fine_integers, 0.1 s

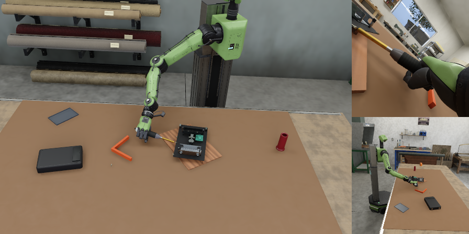R 448 -690 766, 31 -35 -88, 80 -40 44, 0, tips 35 64 103, 20 38 68, 5 37 67, -9 34 61. Base. Camera 1746 -1043 1953, -74 31 -60, 36 93 4
44831,-68969,76586,22938,13458,1197,0,3469,6371,10269,2015,3773,6751,518,3687,6698,-948,3444,6062,0,0,0

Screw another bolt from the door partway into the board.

44599,-68744,76651,23120,13456,1167,0,3410,6471,10244,2046,4489,5783,557,4605,5862,-1008,4354,5287,4,0,0
